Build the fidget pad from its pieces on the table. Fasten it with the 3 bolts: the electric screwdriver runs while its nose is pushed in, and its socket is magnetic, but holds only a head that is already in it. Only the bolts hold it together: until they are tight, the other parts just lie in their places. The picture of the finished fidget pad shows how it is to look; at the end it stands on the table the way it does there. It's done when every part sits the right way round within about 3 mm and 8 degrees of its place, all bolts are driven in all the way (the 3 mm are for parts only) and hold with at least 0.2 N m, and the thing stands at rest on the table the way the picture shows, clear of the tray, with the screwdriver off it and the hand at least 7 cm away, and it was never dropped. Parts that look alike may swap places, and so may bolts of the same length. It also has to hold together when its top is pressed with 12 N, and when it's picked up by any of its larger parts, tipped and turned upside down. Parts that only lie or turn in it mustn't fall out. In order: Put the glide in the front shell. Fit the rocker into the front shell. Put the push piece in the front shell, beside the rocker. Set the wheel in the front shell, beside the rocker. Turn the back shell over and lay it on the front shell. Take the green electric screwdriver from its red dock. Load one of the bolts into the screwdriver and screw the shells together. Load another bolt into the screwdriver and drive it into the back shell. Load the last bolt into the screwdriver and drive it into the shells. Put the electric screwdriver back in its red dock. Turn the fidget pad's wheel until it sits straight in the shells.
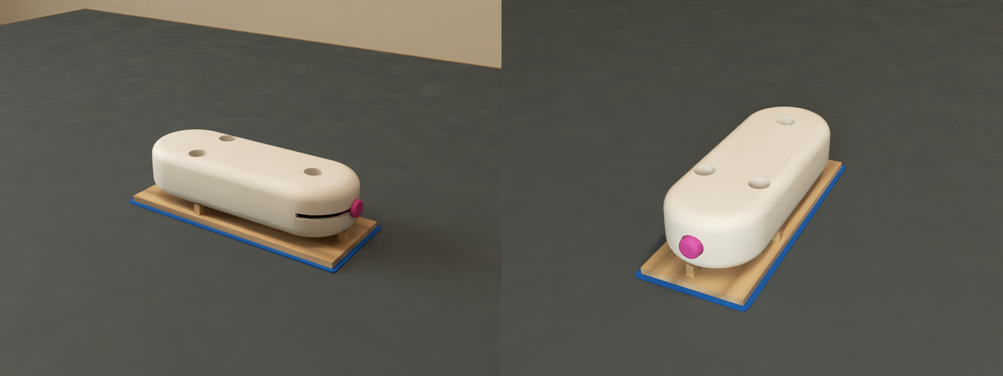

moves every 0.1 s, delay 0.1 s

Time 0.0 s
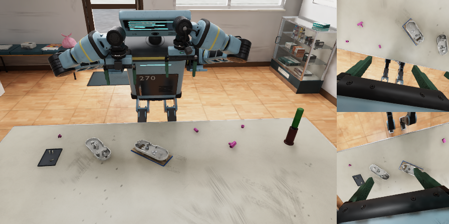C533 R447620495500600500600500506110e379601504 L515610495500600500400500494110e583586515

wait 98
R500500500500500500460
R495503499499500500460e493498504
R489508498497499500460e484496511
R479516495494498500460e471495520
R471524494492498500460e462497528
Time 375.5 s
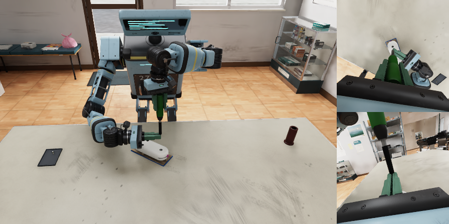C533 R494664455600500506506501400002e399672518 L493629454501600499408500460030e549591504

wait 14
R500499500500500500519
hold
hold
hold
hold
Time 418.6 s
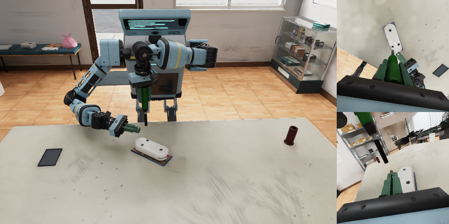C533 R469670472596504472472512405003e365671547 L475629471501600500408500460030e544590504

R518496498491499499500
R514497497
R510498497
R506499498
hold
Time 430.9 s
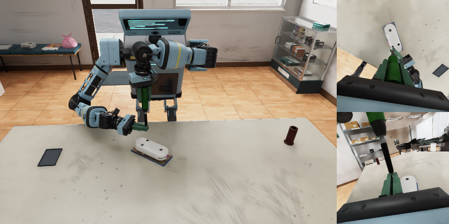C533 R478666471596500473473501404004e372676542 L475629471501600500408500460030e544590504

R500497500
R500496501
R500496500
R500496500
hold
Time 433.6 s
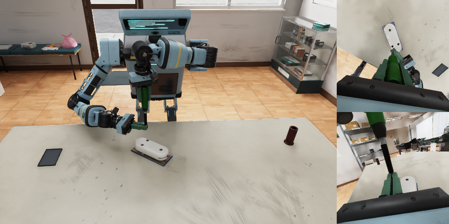C533 R477665471596501473473501404003e371674542 L475629471500600500408500460030e544590504

R500494501
R500495500
hold
hold
hold
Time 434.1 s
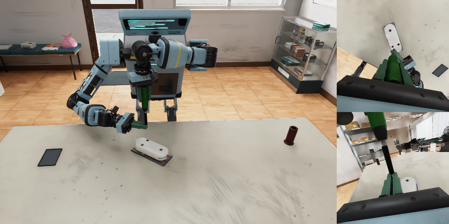C533 R477663471596501472472501404003e370674542 L476628471500600499408500460030e543590504

R500500500
R500503501
R500503501
hold
hold
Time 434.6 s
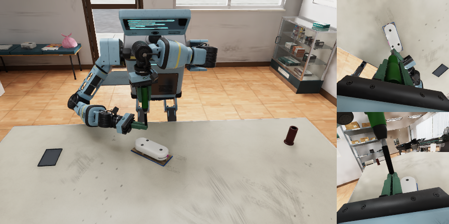C533 R477664471596500473473501404002e371675542 L475629471500600500408500460030e543590504

hold
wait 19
R500500500500500500519
hold
hold
hold
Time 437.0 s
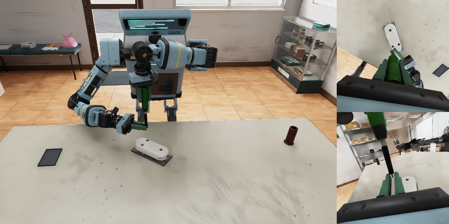C533 R477665471596500473472501404018e371675542 L475629471501600500408500460030e543590504

hold
R500501501
hold
R500502500
R499504500
R500508500500500501500
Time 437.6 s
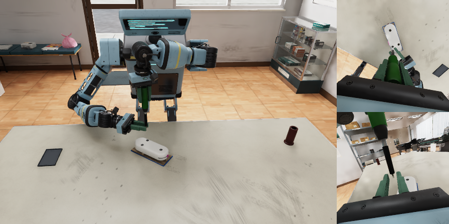C533 R477665471596500473473501404021e371675543 L475629471501600500408500460030e544590504

R501512499501500505500
R502517499502500510500 L500500500
R501520499504500515500 L501504500500500501500
R501522500506500521500 L503510500501500502500
R500520500506501524500 L506515500501500503500
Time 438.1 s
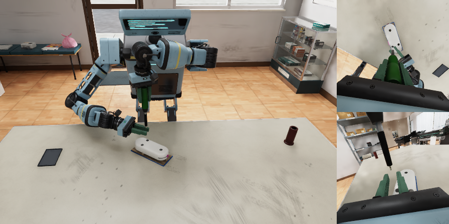C533 R477672471595514473473501404021e368670539 L475630471500600500408500460030e544591504

R499519500506501523500 L506519499501500504500
R499516499505500518500 L506521499501500504500
R499512498503500512500 L507522499501500503500
R500509499501500506500 L506520498501500503500e513511499
R500507500e501498497 L503518497501500503500
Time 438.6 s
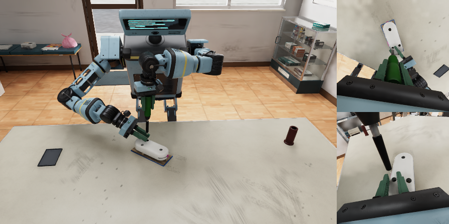C533 R477682471584548475472500404021e366659528 L479641471494600502408495460030e551598502

R500505500501500501500 L501516498
R499506500 L499514499500500501500
L498512499
R499507501 L499507499
L500504500
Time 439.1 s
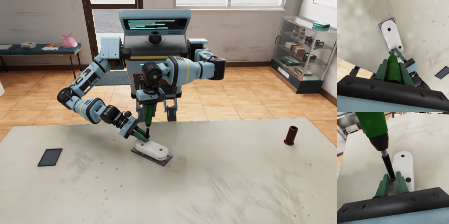C533 R477683471583550475472499404021e367658527 L479649470490600502409492460030e554603501

R499507501501500501500
hold
L500499499
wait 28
L500500500
L500501500
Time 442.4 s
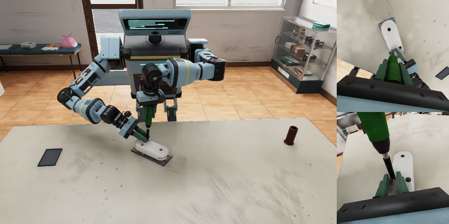C533 R477683471583549475472499404021e366658527 L479650470491600502409492460030e554604501

L499503500
L499503500
L499502500
L500501500
L501501499
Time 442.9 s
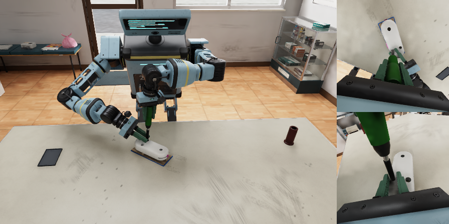C533 R477683471583549475472499404021e366658527 L479652470491600502409492460030e554604501

hold
L502501498
L502500498
hold
L501499499499500498500
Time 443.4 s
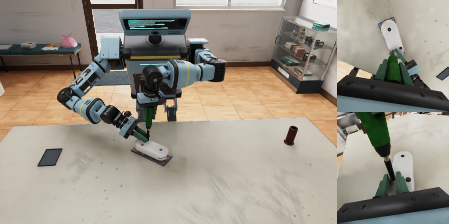C533 R477683471583549475472499404021e366658527 L480652470490599503409492460030e555605501

L499500500499500497500
L497500500498500495500
L495500501498500494500
L495500501498500494500
L495500501498500495500
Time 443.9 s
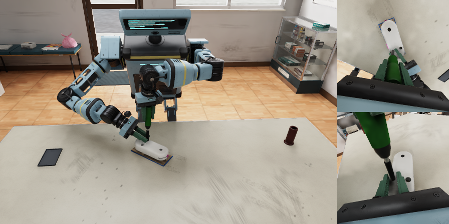C533 R477683471583549475472499404021e366658527 L478652471495600501408496460030e551604501

L495500501499500496500
L496501500
L497501500500500499500
L499501500
hold
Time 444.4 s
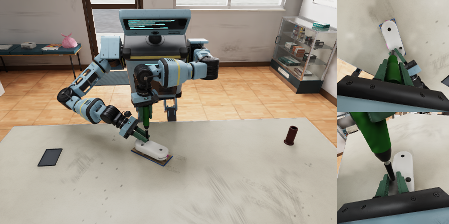C533 R477683471583549475472499404021e366658527 L476653471501600499408501460030e546602501

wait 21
L500502499
L500503499
L500504499
L500506500
L500507499
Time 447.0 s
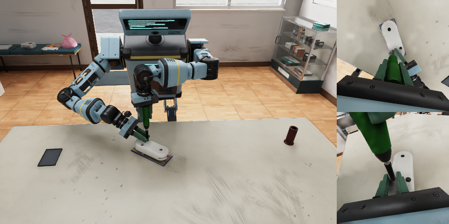C533 R477683471583549475472498404021e366658527 L476653471501600499408501460030e546603501

L500506499
L501502499
L501504499
hold
hold
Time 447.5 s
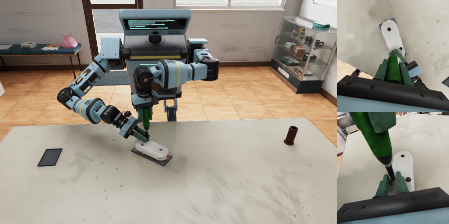C533 R477683471583549475472498404021e366658527 L476655471501600499408500460030e547604501

hold
L500504499
hold
hold
hold
L500504500
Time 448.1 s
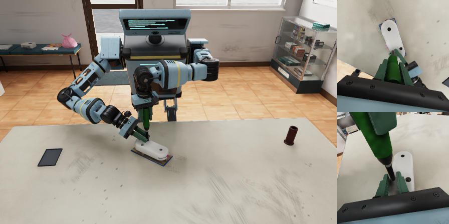C533 R477683471583549475472498404021e366658527 L476655471501600499408500460030e547604501

hold
L501505499
hold
hold
L500504498
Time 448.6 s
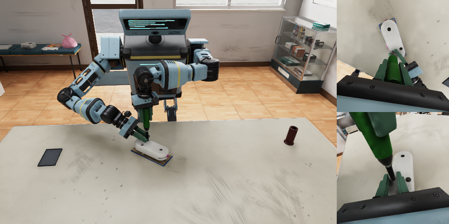C533 R477683471583549475472498404021e366658527 L476655471500600499408500460030e547604501

hold
hold
hold
hold
L500504499
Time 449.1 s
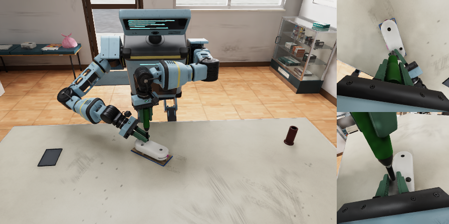C533 R477683471583549475472498404021e366658527 L476655471501600500408500460030e547604501

L500504499
hold
L500504499
hold
L500504499
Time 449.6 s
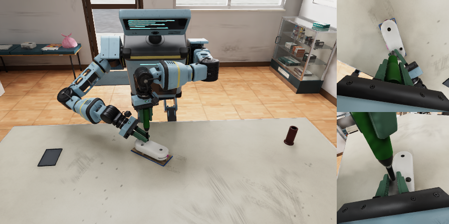C533 R477683471583549475472498404021e366658527 L476656471501600499408500460030e547604501

hold
L500504499
L500504499
L500505499
L500505500
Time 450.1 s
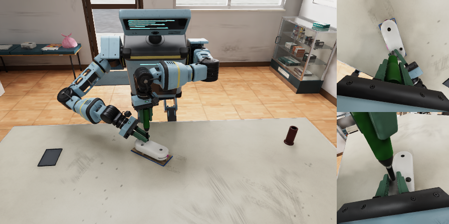C533 R477683471583549475472498404021e366658527 L476656471501600499408500460030e547604501

hold
hold
hold
L499505499
hold
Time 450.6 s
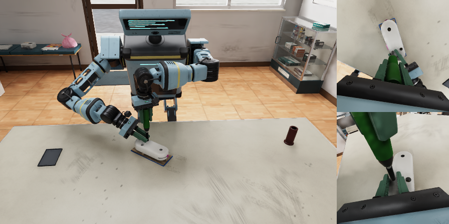C533 R477683471583549475472499404021e366658527 L476656471501600499408500460030e547605501

hold
hold
hold
hold
hold
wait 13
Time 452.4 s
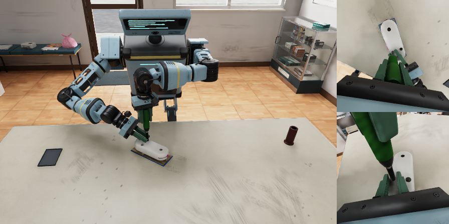C533 R477683471583549475472498404021e366658527 L476656471501600499408501460030e547605500

hold
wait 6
L500504499
L500502499
L500501499
L500499499
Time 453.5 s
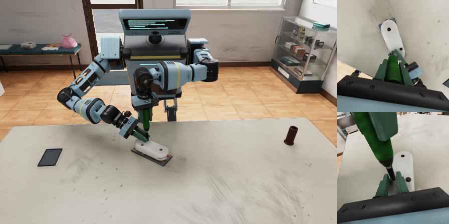C533 R477683471583549475472499404021e366658527 L476656471501600499408501460030e547605501

L500498499
L500497499e501495501
L500494499
L500492499
L500492499499500500500
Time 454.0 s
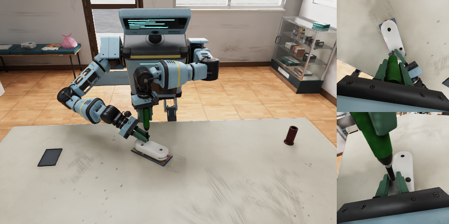C533 R477683471583549475472498404021e367658527 L476654471501600500408501460030e547603501

L500493499
L501493499
L500491498
L500491499
L500493500
